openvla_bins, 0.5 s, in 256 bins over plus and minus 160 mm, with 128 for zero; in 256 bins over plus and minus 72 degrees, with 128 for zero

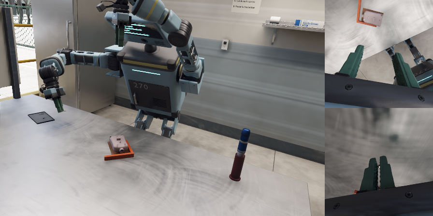R -553 11 1288, 26 96 13, 20 -18 96, 6. L -185 -279 1015, -10 93 34, -37 -36 86, 53. Base. Camera 603, 10 -93 -35

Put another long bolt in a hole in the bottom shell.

185 132 108 99 79 107 0 128 128 128 128 128 128 122 128 128 128
